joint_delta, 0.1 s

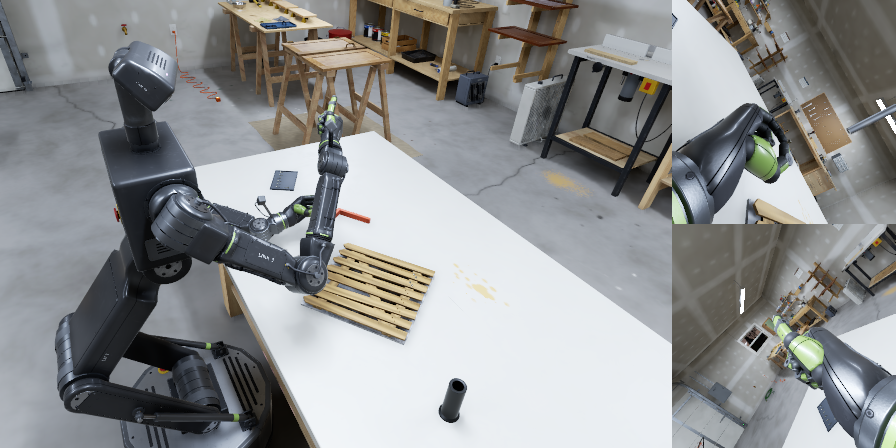R joints 49 13 -34 101 78 -35 64, 498 95 434, -25 96 11, 96 24 14, 0, tips 69 93 79, 22 38 70, 6 32 59, -11 29 57, -27 38 70. L joints 14 21 -54 98 99 55 16, 520 60 139, 78 -59 22, -60 -80 -2, 0, tips 18 -40 106, 19 -53 107, 7 -44 69, -10 -41 61, -21 -40 55. Torso joints 397. Base. Camera -56 -1004 942, 41 70 -59, 88 -48 4

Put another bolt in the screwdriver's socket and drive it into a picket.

R508491495499487498515501t496502500i501501495m500504497r499502497l500501498 L508463487484495529494501t500499499i501502499m500500500l501500499 B500500500
